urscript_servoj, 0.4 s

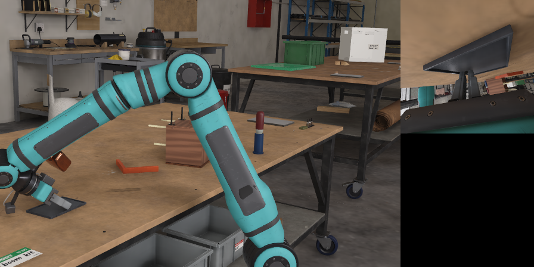R joints -39 21 102 -27 103 152, 583 302 18, -24 -76 -61, 95 -30 0, 6. Base. Camera -501 1337 555, 51 -83 -21, -85 -53 3
servoj([-0.6851, 0.3688, 1.7772, -0.4644, 1.8017, 2.6484])
rq_move(241)
set_base([0.000, 0.000, 0.0000])

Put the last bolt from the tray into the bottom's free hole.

servoj([-0.6755, 0.3303, 1.7683, -0.4376, 1.7735, 2.6140])
rq_move(255)
set_base([0.000, 0.000, 0.0001])
